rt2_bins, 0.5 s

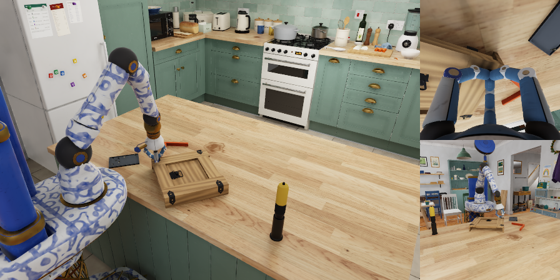R 475 67 62, 14 15 -98, 64 74 21, 0, tips 0 -8 133, 7 4 132, -7 4 131. Base. Camera -383 -873 868, 71 51 -49, 59 -81 0

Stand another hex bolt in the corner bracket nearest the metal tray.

0 128 127 126 128 128 128 255 128 128 128 128 128 128 128 128 128 128 128 128
